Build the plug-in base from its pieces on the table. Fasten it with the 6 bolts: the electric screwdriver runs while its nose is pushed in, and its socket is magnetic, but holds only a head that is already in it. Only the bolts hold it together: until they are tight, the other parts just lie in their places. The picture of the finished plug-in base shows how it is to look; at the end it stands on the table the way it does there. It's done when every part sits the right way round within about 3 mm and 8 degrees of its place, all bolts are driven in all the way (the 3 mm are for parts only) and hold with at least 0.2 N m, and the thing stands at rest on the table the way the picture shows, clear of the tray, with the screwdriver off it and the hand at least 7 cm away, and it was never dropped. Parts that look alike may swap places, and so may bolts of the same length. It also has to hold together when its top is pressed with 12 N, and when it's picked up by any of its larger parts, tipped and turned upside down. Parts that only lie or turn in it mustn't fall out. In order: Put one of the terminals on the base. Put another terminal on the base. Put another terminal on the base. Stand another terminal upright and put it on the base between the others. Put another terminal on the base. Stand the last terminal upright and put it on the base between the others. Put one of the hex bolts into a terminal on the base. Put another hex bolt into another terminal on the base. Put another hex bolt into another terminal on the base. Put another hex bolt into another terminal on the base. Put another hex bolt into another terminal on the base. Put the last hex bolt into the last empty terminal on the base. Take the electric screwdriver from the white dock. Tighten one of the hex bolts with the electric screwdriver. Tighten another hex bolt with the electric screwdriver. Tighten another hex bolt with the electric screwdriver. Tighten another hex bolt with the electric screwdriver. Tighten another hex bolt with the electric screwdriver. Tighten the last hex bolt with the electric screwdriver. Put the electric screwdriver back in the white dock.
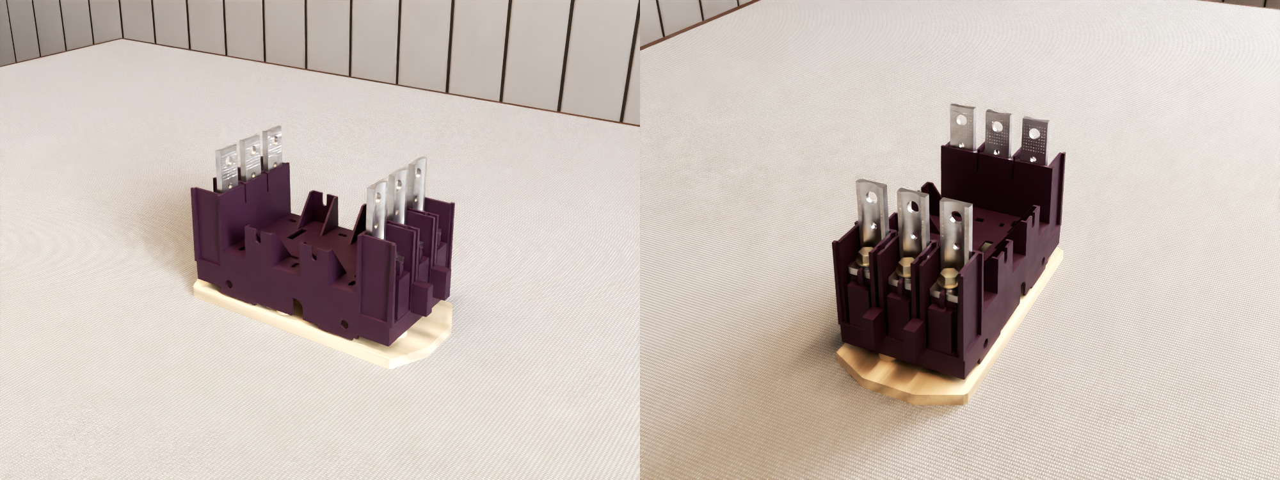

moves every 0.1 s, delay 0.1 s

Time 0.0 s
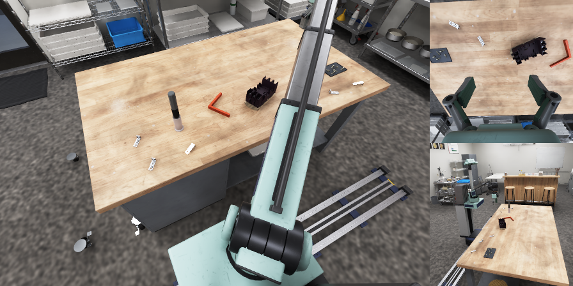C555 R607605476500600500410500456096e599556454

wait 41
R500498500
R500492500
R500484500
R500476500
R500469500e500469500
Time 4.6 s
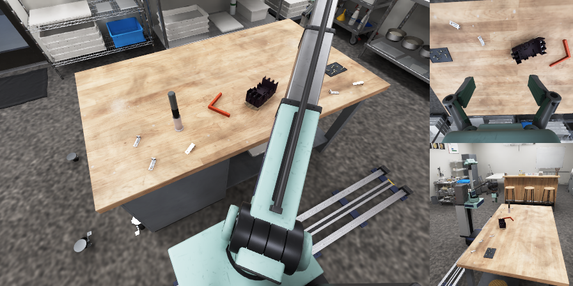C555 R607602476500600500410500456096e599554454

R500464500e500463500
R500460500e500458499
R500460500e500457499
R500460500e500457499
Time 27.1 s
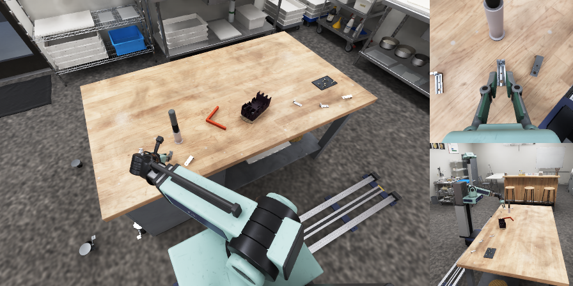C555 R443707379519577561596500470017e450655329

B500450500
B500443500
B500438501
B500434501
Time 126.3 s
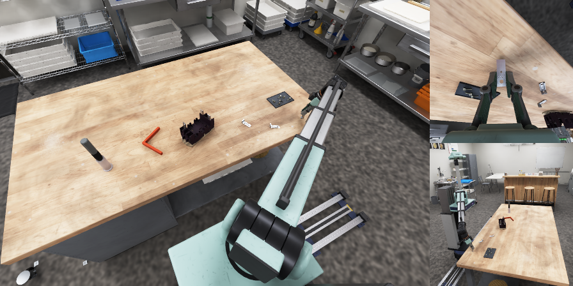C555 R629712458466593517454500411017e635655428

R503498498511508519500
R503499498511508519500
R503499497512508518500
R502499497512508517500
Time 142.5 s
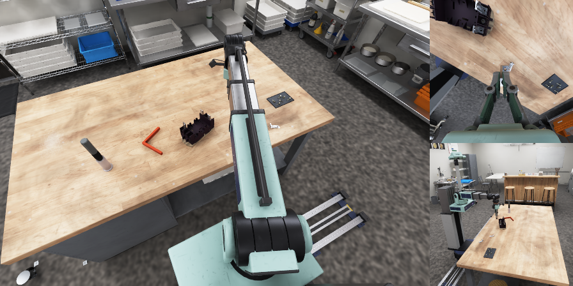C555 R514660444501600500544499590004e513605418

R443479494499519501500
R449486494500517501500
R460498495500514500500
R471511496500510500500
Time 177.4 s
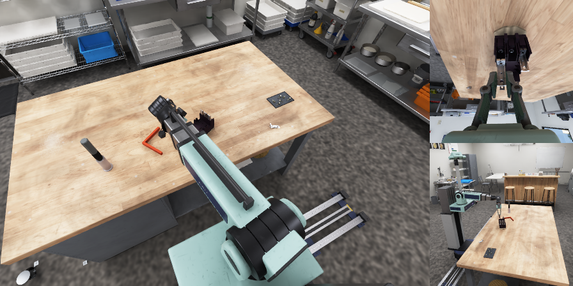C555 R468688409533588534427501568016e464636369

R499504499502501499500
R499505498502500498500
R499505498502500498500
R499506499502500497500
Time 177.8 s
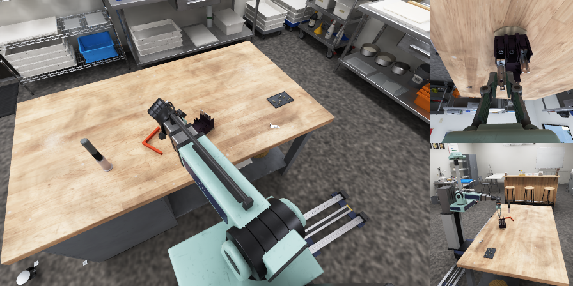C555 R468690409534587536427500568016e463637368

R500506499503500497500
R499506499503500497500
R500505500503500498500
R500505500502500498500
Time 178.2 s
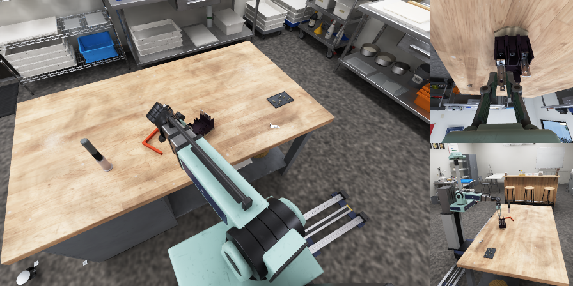C555 R468692408537585538427501568016e461640366

R501506502
R501506502
R501505502
R501504501
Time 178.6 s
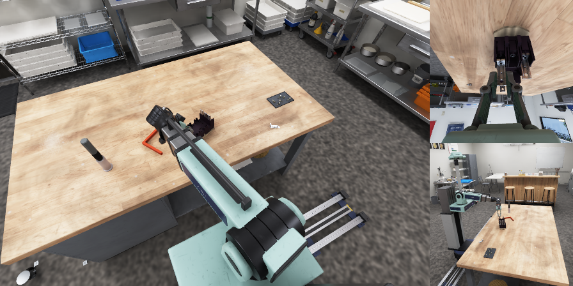C555 R468694409538583540427501568016e461642366

R502503501
hold
R501501500
hold
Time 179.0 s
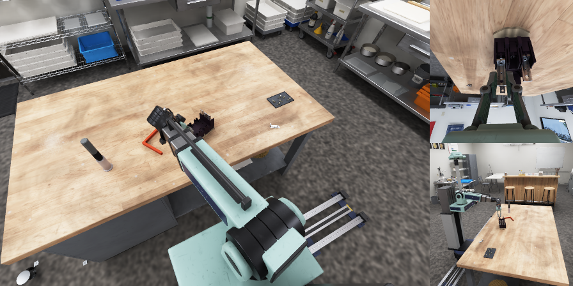C555 R468695409538583540427501568016e461643366

R500501501
R499501501
R499501502
R499501501
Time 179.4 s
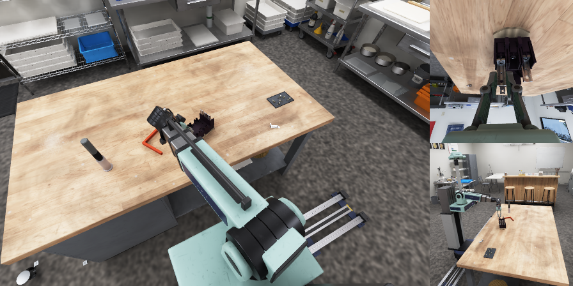C555 R468695409538583540427501568016e461644367

R500501500
R502501499
hold
R501500499
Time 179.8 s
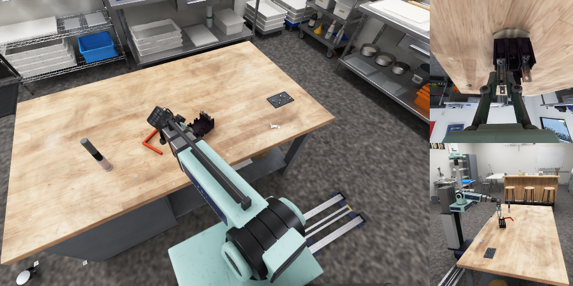C555 R468695409538583540427501568016e461644366

R500501500
R499501501
hold
R500501500
R500502500
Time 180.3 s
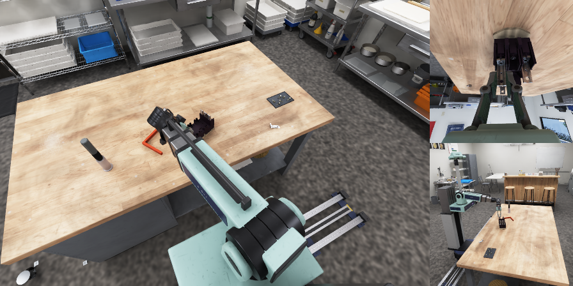C555 R468696409538583540427501568016e461644366

R501503500
R500505500
R500506500500500501500
R500506500
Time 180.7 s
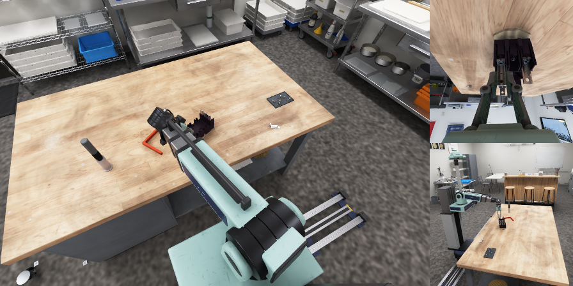C555 R468697409538583540427501568016e461645366

R500505500
R500500500500500500500
hold
hold
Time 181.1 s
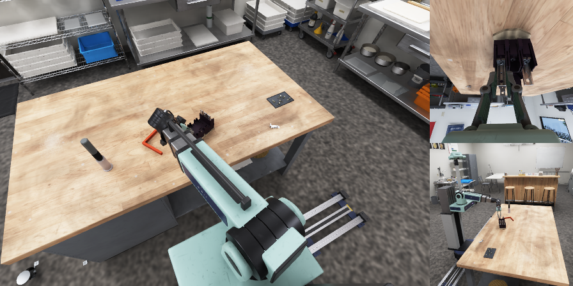C555 R468697409538583541427500568016e461645366

R500500500
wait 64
R500500500499500500514
R500500500499500500511
hold
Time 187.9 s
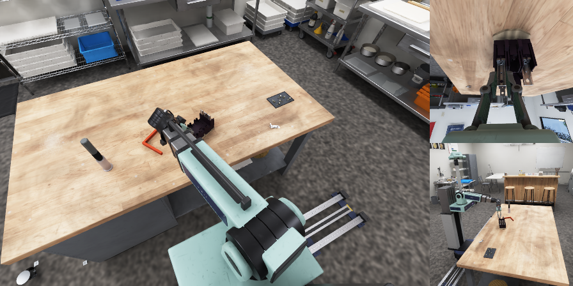C555 R468697409538583540427500568016e461645366

hold
hold
R500498500
R500495500
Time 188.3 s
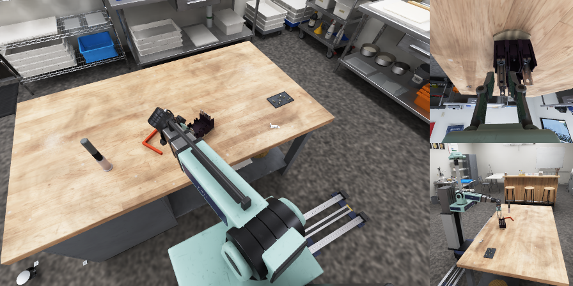C555 R468697409538584540427501568028e461645367

R500488500
R500482500
R504476501499501501500
R509475502498502502500
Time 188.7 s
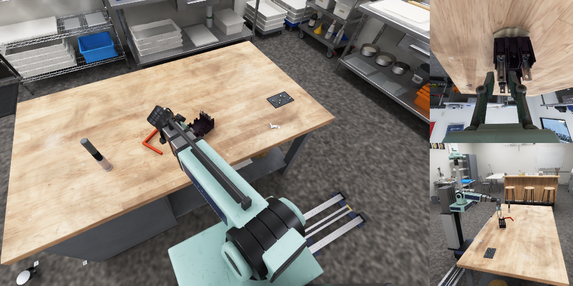C555 R468694409538584540427501568028e461642366

R520480506496505504500
R531488508494507506500
R544499512492510509500
R553507515490512512500
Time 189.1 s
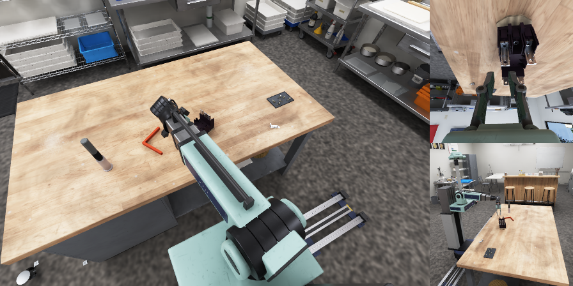C555 R474687411536587534430501572028e467635370

R559512516489514514500
R561513517489514515500
R561514516490514515500
R561514516491514515506
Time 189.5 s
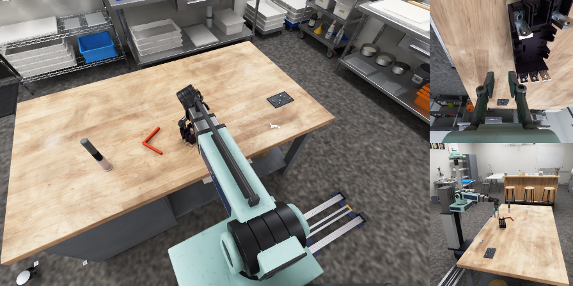C555 R493690416526595518442500581028e487634382

R562515517491515516500
R563515517492515516500
R563515517492514516500
R563515516493514516500
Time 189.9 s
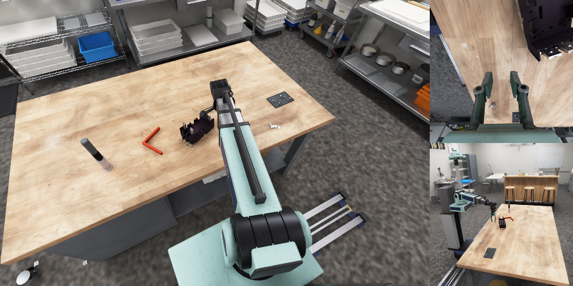C555 R517696422506600503459500591034e519637397

R562515516494514517500
R562516516495514517500
R562516516496514518500
R562517515496514518500
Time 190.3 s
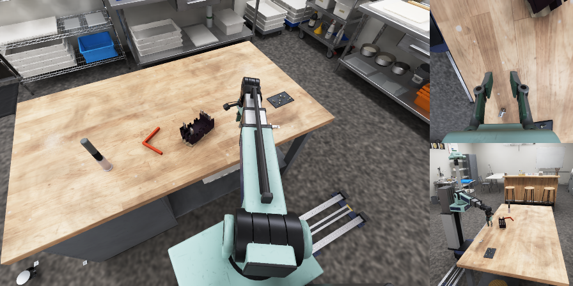C555 R538701428485599496475500597034e547643407

R562516514497515518500
R563517514498515517500
R563517514499514517500
R563517515499514518500
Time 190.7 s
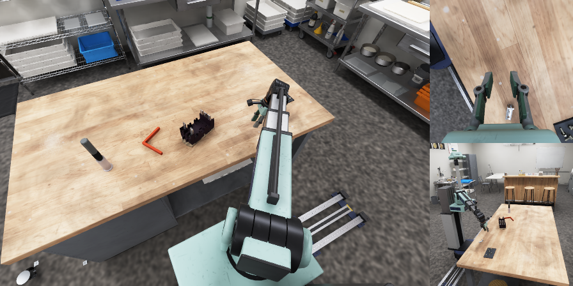C555 R557706432466594496490500600034e569649411

R560516514500513518500
R557516512501513517500
R547514510501511513500
R536512507501509510500
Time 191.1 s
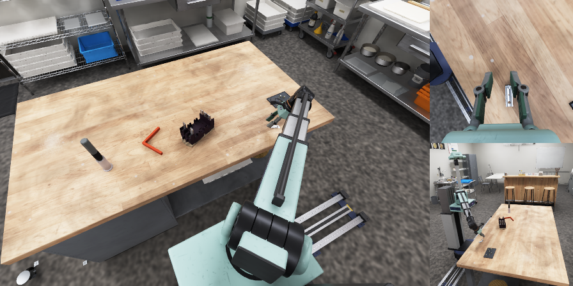C555 R578712437447585503506500600034e598658414

R522509505501505506500
R512506502
R505504501500501501500
hold
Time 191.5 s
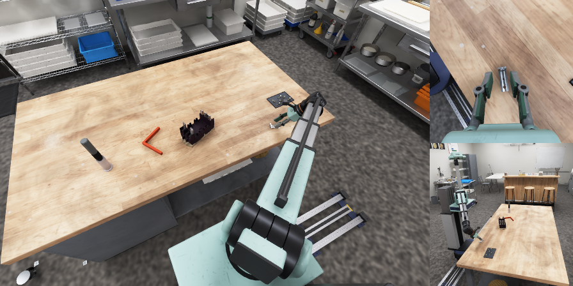C555 R588716439439579508514500599034e611665414

hold
hold
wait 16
R502500500500498500500
R503501501500496500500
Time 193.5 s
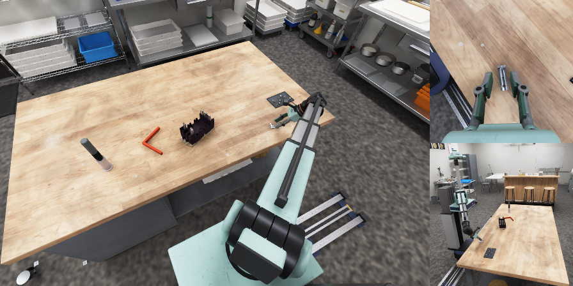C555 R588716439439579508515501599034e611665414

R505502502500494500500
R506502502500494500500
R506502502500494500500
R505503501500495500500
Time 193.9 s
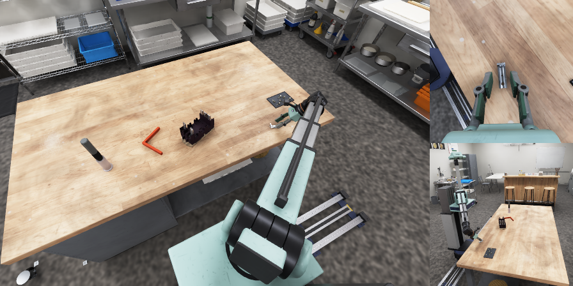C555 R590716440439579504508501600034e612666416

R503505501
R501506500500498500500
R500507500
R500507500
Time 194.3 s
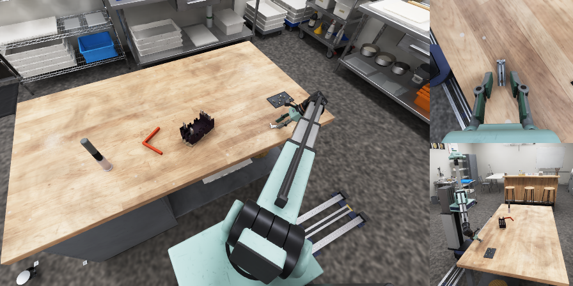C555 R591718440438579502504501600034e614667418

R500507500
R500506500
R500504500
R500503501
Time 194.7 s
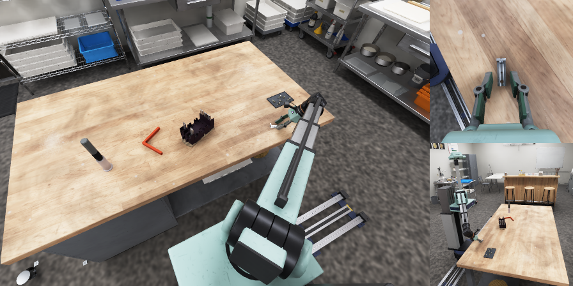C555 R591720440438579502504501600034e614669418

R500503501
R500504500
R500504500
R500504500
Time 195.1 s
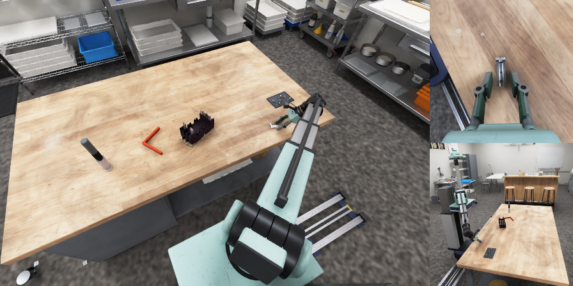C555 R591722440438579502504501600034e614670418

R500505500
R500500500
hold
hold
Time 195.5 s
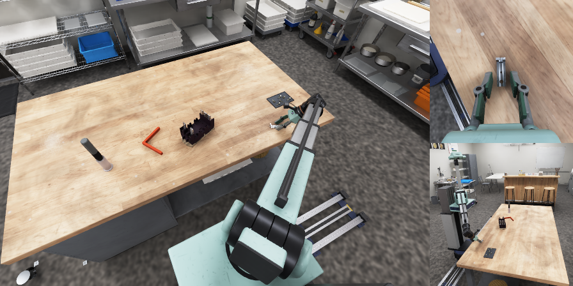C555 R591722441438579502504500600034e614670419

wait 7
R501500500500500500466
hold
hold
hold
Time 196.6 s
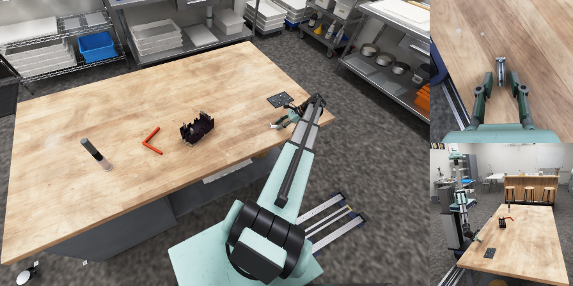C555 R591721440439579502504500600022e614670418

hold
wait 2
R499499500
R499497500
R499495500500500497500
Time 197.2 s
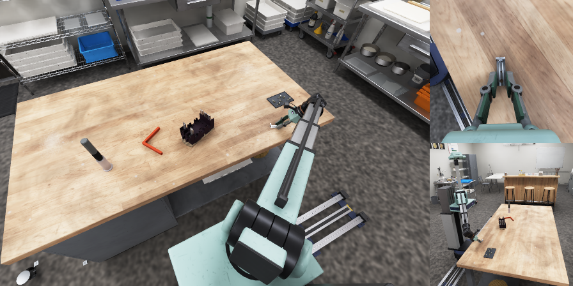C555 R591721440439579502504501600017e614670418

R500492500500500494500
R499492500500500490500
R499492500499500486500
R498494500499500481500
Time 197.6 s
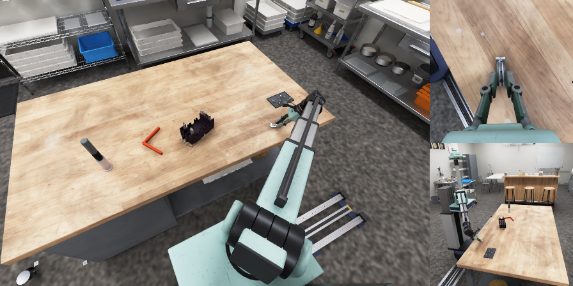C555 R591719440445583502504500600017e611666418

R497494500499500478500
R497494500499500477500
R497494500499500477500
R498495500499500477500
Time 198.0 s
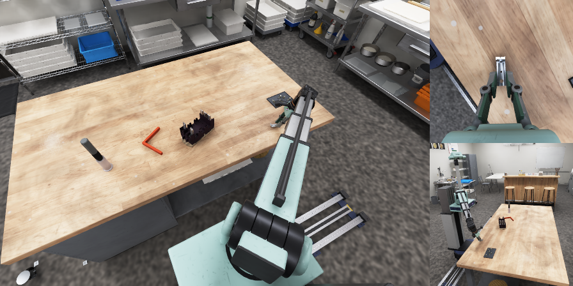C555 R590717440468595501504501600017e600659418

R498496500499500477500
R498496500499500476500
R497496500499500476500
R497496500499500476500
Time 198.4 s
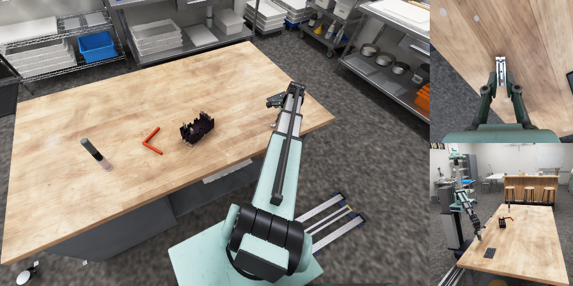C555 R589715440499600499504501600017e582654418

R497496500499500477500
R498496500499500477500
R497496500499500477500
R497497500499500477500
